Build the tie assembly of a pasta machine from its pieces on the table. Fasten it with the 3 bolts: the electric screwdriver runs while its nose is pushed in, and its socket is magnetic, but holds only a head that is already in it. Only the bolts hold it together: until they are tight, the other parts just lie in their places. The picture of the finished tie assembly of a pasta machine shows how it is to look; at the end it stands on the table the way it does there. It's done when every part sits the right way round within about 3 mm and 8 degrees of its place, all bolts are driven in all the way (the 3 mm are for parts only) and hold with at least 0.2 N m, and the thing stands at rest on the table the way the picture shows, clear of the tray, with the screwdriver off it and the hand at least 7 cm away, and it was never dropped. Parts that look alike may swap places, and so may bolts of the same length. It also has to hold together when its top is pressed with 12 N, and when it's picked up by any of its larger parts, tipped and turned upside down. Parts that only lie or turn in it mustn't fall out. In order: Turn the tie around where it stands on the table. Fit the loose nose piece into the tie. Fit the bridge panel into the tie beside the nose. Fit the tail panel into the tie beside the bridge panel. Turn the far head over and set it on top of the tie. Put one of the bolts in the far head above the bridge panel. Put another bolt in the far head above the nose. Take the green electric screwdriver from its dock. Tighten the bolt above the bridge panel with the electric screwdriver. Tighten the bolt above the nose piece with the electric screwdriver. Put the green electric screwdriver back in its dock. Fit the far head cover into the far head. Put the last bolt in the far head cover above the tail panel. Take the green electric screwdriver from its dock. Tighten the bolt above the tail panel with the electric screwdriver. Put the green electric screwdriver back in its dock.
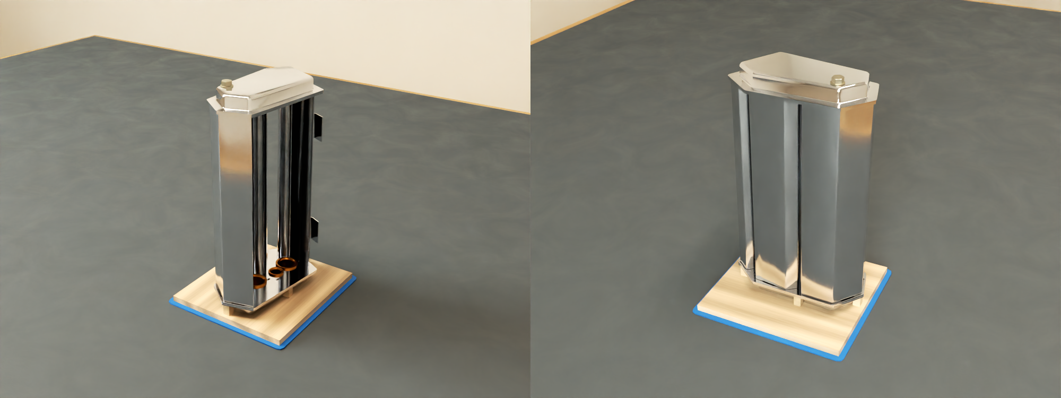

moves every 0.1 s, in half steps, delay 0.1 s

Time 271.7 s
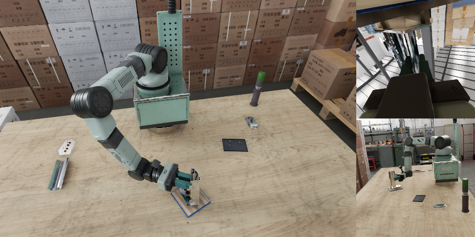C541 R513675363594494466534499594019e429602391

hold
R498502500
hold
R498502500
R496502501
R498502500
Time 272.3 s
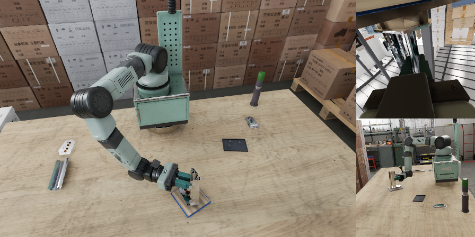C541 R513675364594494466534498594019e429602391

R500504500501500504500
R504502499501500506500
R504502499501500506500
hold
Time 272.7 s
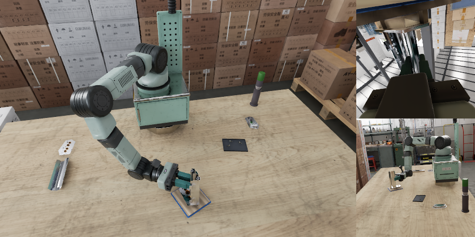C541 R513675364594497466534499594019e429601391

R502502500500500502500
hold
hold
hold
R502502500500500502500
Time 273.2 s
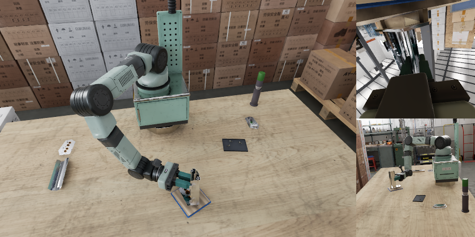C541 R513675364594498466534499594019e429600391

hold
hold
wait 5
Re470514513
hold
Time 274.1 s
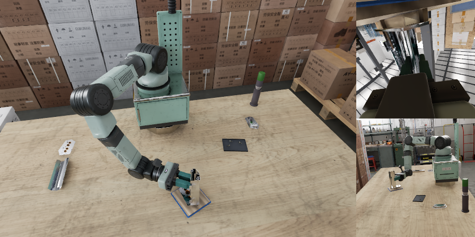C541 R514675364594499466534499594019e430600391

hold
hold
hold
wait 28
R502502502498502502500
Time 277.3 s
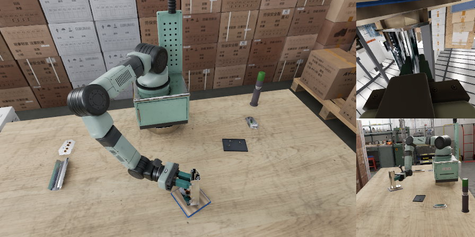C541 R514675364594499466534499594019e426601393

R503502504499504504500
R502502502500504502500
R502502502502502502514
R500502502502500500506
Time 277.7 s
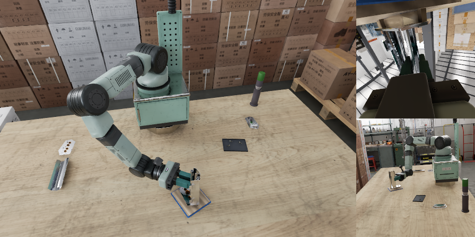C541 R514675364593500464536501593019e425601393

R500502502
hold
hold
hold
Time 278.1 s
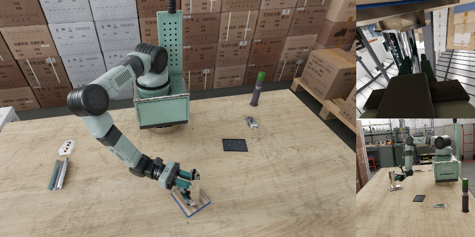C541 R514675364593500464536500593025e425602393

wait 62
R498500500
R488500504
R475498508
R462494515
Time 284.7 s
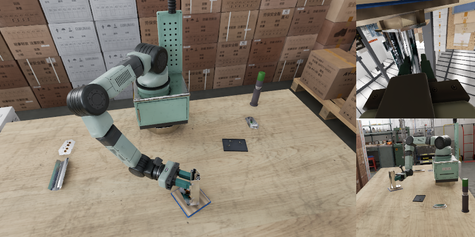C541 R512675365593500464536500593025e424601394

R453492520
R445480523
R440466526498500500485
R432456519492500503500
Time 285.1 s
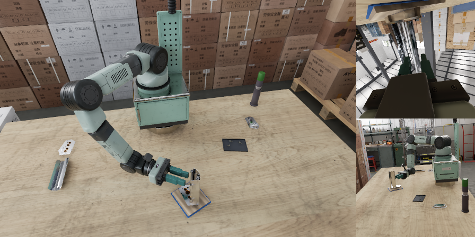C541 R501672369593500464536500593025e417594399

R427452510485500507500
R426470504478500512500
R429494498470500513500
R426506494466500516500
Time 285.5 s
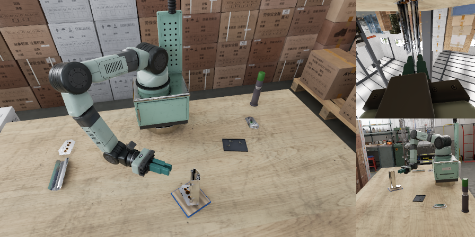C541 R486664371593501463536515592010e410585405

R424510494466500518500
R426510496468498517500
R426508496468498517500
R427508498469498519500
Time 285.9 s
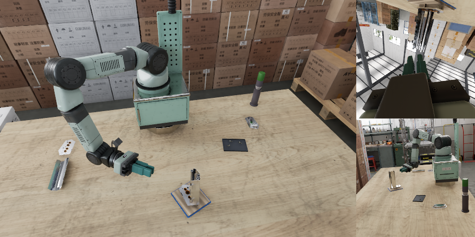C541 R471666370593503463533539586010e406585409

R427508500469498519500
R425508498469498519500
R427510498471498521500
R427510502471496521500
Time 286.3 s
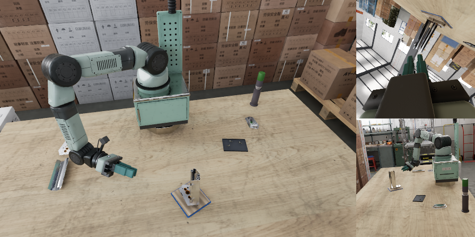C541 R453668370593509463523565573010e400585415

R426510506471496523500
R420510509472496525500
R422508509473494523500
R421508511474492525500
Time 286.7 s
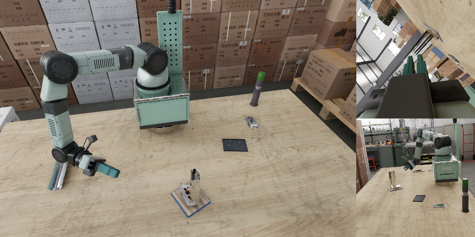C541 R436670371591517464507582557010e396585420

R423508513476492524500
R419510514474492527500
R421512515476492526500
R418512518478492528500
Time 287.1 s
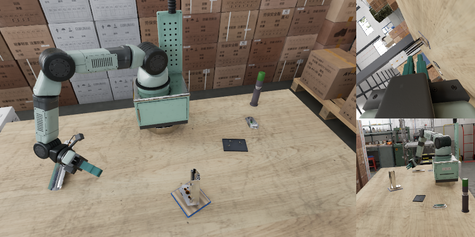C541 R419672374589528465488591540010e392585425

R416512518478490528500
R416514518478490528500
R416514520480490528500
R415512524483488529500
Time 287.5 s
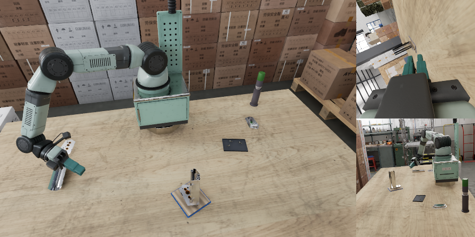C541 R400675378585540466466591523010e389587430

R415510526483486531500
R410512531485486531500
R409514536487486531500
R413514539487484531500
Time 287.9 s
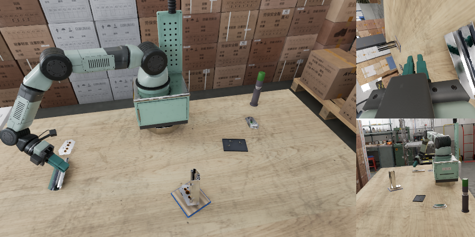C541 R381677384578555468445583508010e386590434

R414512541489484532500
R415514539491484532500
R420512534494484527500
R434510527496488523500
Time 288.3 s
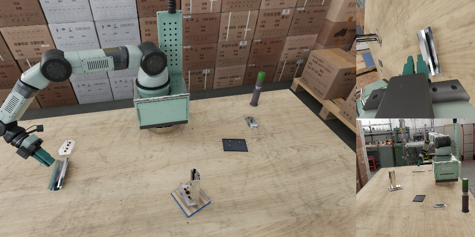C541 R362680393567569472427568493010e384595438

R451508520497492517500
R475504510497494509500
hold
R500500500500500502500
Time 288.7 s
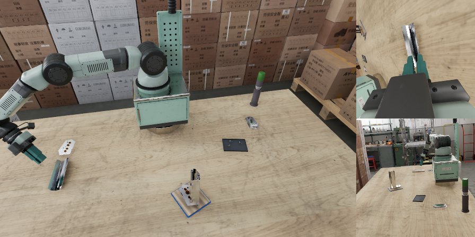C541 R353681397561575475421560487010e383598439

hold
hold
hold
hold
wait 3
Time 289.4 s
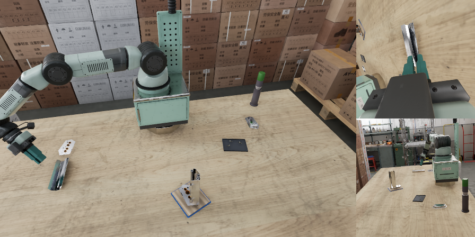C541 R353681396561575475421560488010e383597439

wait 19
R504508497
R513526494500498500500
R523536490
R521534490500498500500
R517528491
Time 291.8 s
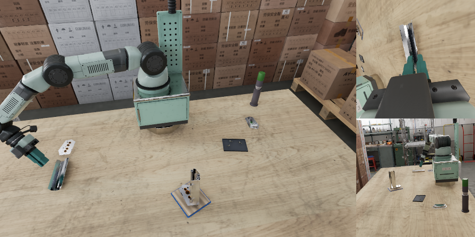C541 R357687395561575475421560487010e383599437

R513522494e506508487
R513518494
R513516494
R513516496
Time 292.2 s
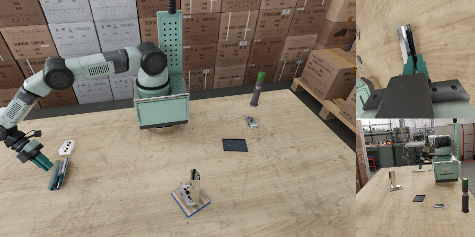C541 R360692393561575476421560486010e384600435

R514516498
R512514498
hold
hold
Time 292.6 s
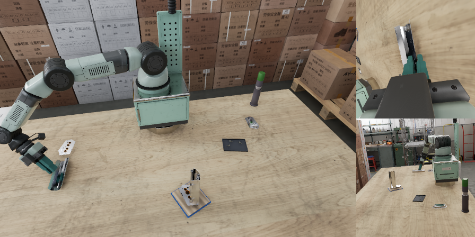C541 R362695393561575476421560486010e385601435

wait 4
R500502500
hold
R502502500
R502502498
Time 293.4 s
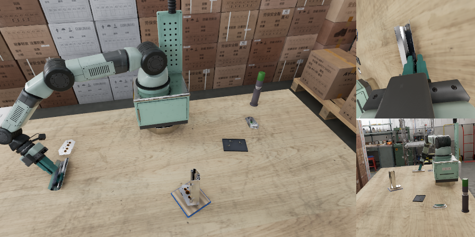C541 R362695393561575476421560486010e385601435

R502502498
R502502500
R502502500
hold
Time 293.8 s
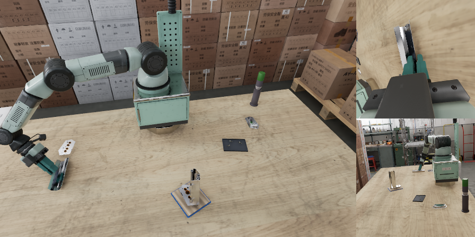C541 R363695393561575476421560486010e385601434

R502502500
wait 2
R500502500
R502502500
hold
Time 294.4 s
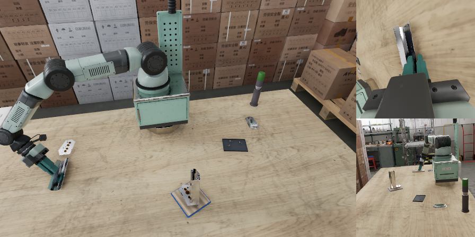C541 R363696393561575476421560486010e385601434

R500500500
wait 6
R500500500500500500490
R498500500
R498500500502498500500
R498500498
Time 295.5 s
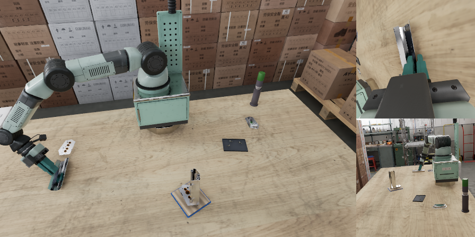C541 R363696393561575476421560486010e385602434

R500498498500500500500
R500498500
hold
hold
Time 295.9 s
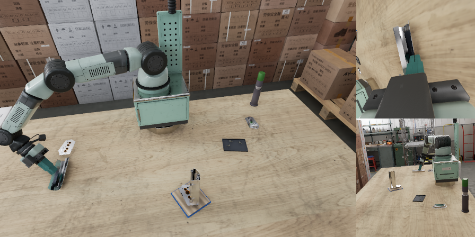C541 R363696392561575476421560486000e385602434

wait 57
R500494500
R500484500
R500474500
R502466500
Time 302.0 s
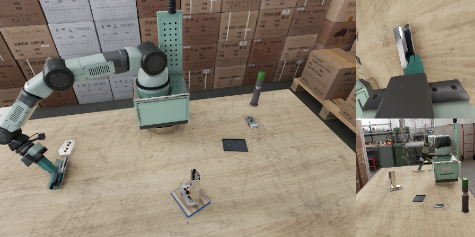C541 R363692392561575476421560486000e385599434

R512452496504502501500
R525440490511502504500
R543442481522504509500
R559452476530508511500
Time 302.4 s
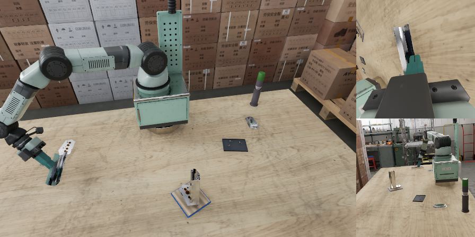C541 R368681390558579482419558493000e390583430

R569454474533508513500
R571454476535508512500
R575456473534508510500
R577464473536508508500
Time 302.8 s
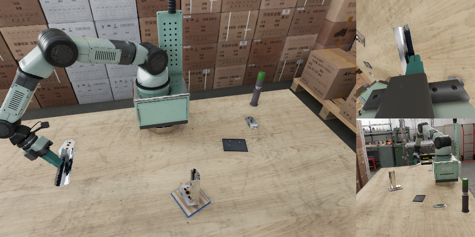C541 R383672385549587499414549512000e405566419

R579478475536508508500
R585486476536508506500
R587494477535508504500
R585500478535508504500
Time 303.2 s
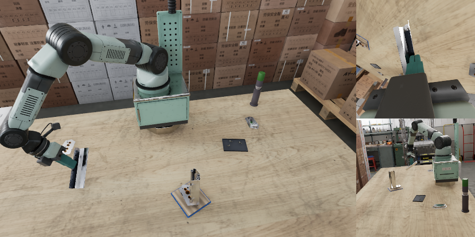C541 R399668380545588517412540527000e417562410

R590500479537508502500
R588496481537508502500
R588496481536508500500
R592496480536508498500e556534460
